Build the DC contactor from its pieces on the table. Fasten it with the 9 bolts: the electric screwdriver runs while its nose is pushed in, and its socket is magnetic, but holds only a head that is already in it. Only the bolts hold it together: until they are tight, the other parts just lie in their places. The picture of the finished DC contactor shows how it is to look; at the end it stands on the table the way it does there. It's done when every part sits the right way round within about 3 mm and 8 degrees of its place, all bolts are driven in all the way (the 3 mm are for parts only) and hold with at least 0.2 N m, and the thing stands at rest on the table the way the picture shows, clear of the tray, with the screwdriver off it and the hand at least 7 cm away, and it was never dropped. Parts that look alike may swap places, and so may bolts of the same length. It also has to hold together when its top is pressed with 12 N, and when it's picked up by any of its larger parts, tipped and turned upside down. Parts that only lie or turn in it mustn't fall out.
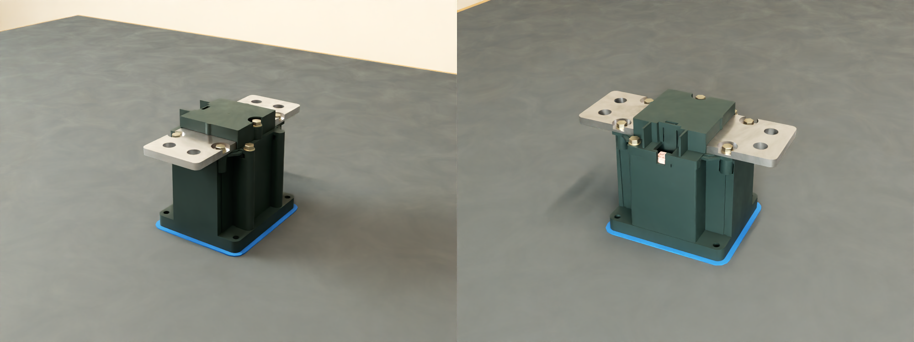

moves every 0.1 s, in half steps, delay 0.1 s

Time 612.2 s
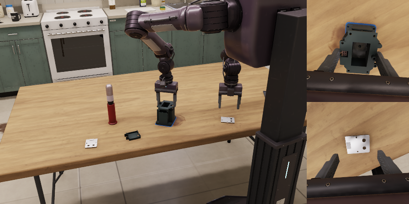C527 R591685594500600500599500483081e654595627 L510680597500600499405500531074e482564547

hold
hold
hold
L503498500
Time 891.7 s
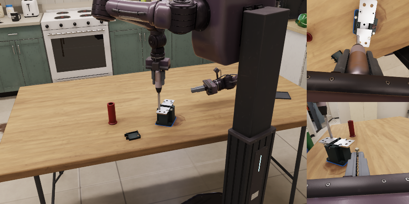C527 R545674628402512481482502598003e641593635 L501646588500600501596500471034e453546541

hold
hold
hold
L502504496
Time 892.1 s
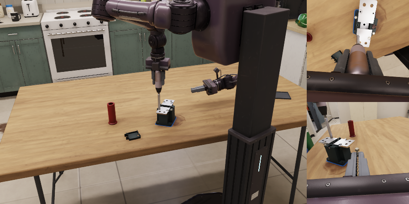C527 R545674628402512481482502598003e641593635 L501646588500600501596500471034e453546541

hold
hold
hold
hold
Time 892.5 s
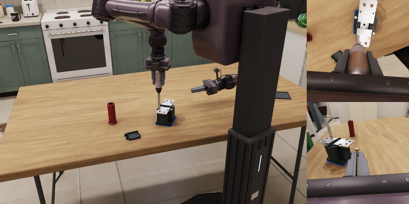C527 R545674628402512481482502598003e641593635 L501646588500600501596500471034e453546541

hold
hold
hold
hold
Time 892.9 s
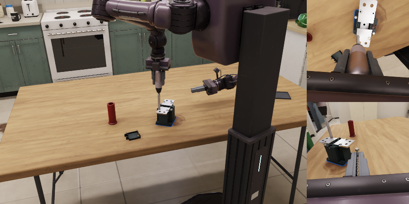C527 R545674628402512481482502598003e641593635 L501646588500600501596500471034e453546541

hold
hold
hold
hold
